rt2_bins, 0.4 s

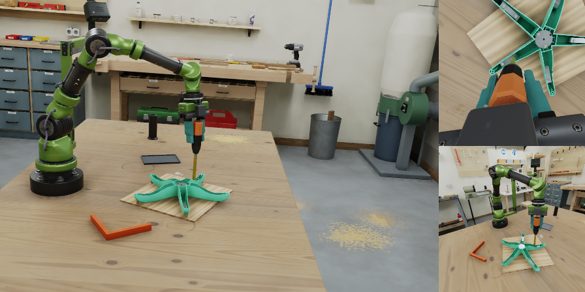R 453 54 188, 11 -13 -99, -74 -67 0, 36. Camera 527 -1404 626, 1 95 -30, 100 2 7

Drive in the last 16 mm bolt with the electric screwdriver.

0 138 144 135 127 127 128 185
